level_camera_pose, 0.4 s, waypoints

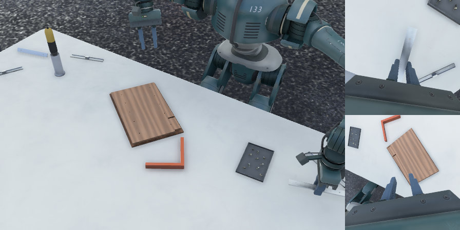R -81 670 1089, 12 94 -33, -99 12 -3, 34. L 446 861 598, 0 100 0, 26 0 97, 18. Base. Camera 1692, 0 68 73, 100 -1 0
R480668522512594467401512497034 L611715400500600500526500597018 B500500500

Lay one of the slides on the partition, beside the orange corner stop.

R486677513533585459409539510033 L594709416489599506482492598015
